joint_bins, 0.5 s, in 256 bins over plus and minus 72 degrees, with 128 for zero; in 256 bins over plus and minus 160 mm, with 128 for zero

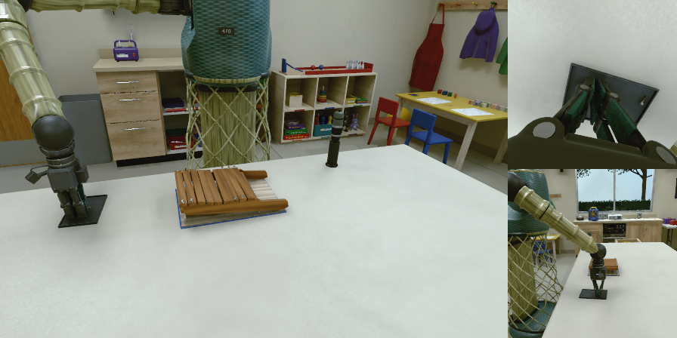R joints 91 53 49 92 90 50 -60, 714 -425 20, 0 0 -100, -99 -15 0, 6. Torso joints 792. Base. Camera 1463 4 517, -89 8 -45, 8 100 2

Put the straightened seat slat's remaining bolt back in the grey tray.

128 128 128 128 128 128 128 48 128 128 128 128
